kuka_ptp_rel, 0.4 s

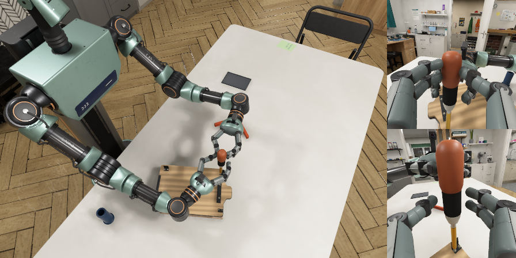R joints 40 -4 51 89 -77 2, 661 29 217, 19 98 3, 98 -19 -2, 44, tips 0 -31 146, 12 30 146, -12 30 147. L joints 42 4 59 92 -83 11, 661 43 267, 16 -99 -1, -99 -16 1, 24, tips 0 20 145, 12 -20 146, -12 -21 145. Torso joints 671. Base. Camera 831 -374 1088, -32 46 -83, 86 51 -5

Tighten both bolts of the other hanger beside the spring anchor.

R: PTP_REL {A1 -0.49, A2 0.18, A3 1.05, A4 -0.53, A5 -0.15, A6 0.18}
R: GRIP(32.5)
R: SET_thumb({thumb_x 0.0, thumb_y 6.4, thumb_z -0.1})
R: SET_index({index_x 0.0, index_y -5.6, index_z 0.4})
R: SET_middle({middle_x 0.0, middle_y -7.2, middle_z 0.1})
L: PTP_REL {A1 -0.39, A2 -0.04, A3 0.35, A4 -0.01, A5 0.04, A6 -0.04}
L: GRIP(9.4)
